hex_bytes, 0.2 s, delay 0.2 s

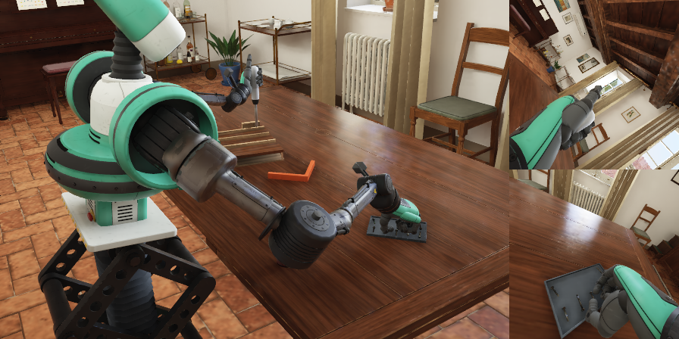R 334 696 1107, -6 97 24, 95 -2 31, 2, tips 17 35 106, 18 60 108, 6 43 75, -10 40 67, -21 39 60. L 29 430 1854, 90 -25 34, 38 10 -92, 0, tips 68 -94 79, 21 -36 78, 5 -29 67, -11 -27 63, -27 -33 69. Base. Camera 706, -2 41 91, 100 4 0

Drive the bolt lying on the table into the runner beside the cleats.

800800800800800800FB0800800800800800800800800800800800800800800800821803809800800800FFF800800800800800800800800800800800800800800800800800800
